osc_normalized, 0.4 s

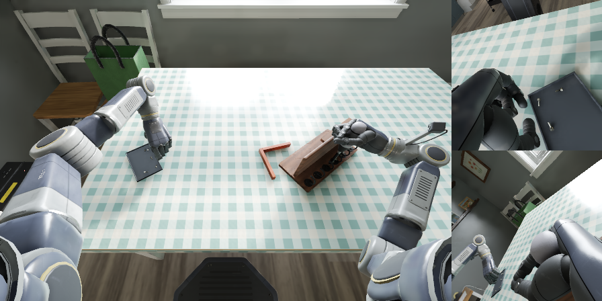R 470 -313 193, -15 99 -1, 99 15 0, 0, tips 16 21 124, 21 27 114, 6 41 75, -10 38 74, -22 37 73. L 510 257 34, -11 17 -98, 83 56 1, 7, tips 18 -31 106, 18 -63 108, 7 -43 74, -10 -40 66, -22 -39 59. Base. Head 0 53. Camera 108 -1 597, 60 0 -80, 0 -100 0

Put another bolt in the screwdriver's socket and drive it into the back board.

[0.002, -0.001, 0.001, 0.000, 0.000, 0.000, 1.00, 0.000, 0.000, 0.000, 0.000, 0.000, 0.000, 0.000, 0.000, 0.000, 0.000, 0.000, 0.000, 0.000, 0.000, 0.000, 0.011, 0.054, -0.143, -0.058, 0.017, -0.163, 0.84, 0.000, 0.000, 0.000, 0.000, 0.000, 0.000, 0.000, 0.000, 0.000, 0.000, 0.000, 0.000, 0.000, 0.000, 0.000, 0.000, 0.000, 0.000, 0.000, 0.000]
